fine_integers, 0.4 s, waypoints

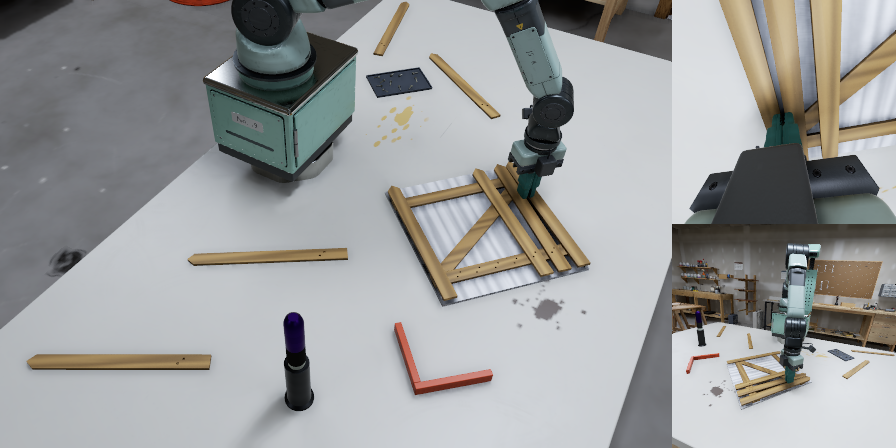R 506 129 34, -1 1 -100, -69 -73 0, 5. Camera 681 -920 958, -36 59 -72, 85 52 0
50647,12934,3403,-29156,11614,186,471

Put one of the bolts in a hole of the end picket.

50648,12932,3798,-29160,11609,189,553
